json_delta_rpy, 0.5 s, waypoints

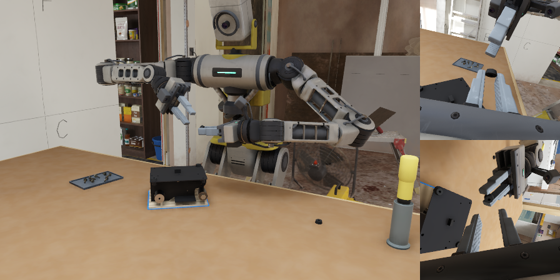R 383 11 236, 26 79 -55, 0 57 82, 28. L 382 68 197, 0 -100 -10, -100 0 -1, 17. Base. Camera 1280 602 418, -84 -48 -23, -50 87 0

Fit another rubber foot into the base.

{"right": {"position": {"x": -0.3, "y": 7.8, "z": -5.1}, "rotation": {"roll": 0.1, "pitch": -0.1, "yaw": -0.1}}, "left": {"position": {"x": -0.7, "y": -10.8, "z": 6.9}, "rotation": {"roll": -0.7, "pitch": 0.6, "yaw": 0.1}, "grip": 0.10}, "base": {"forward": -0.1, "left": 0.0, "turn_left": 0.0}}
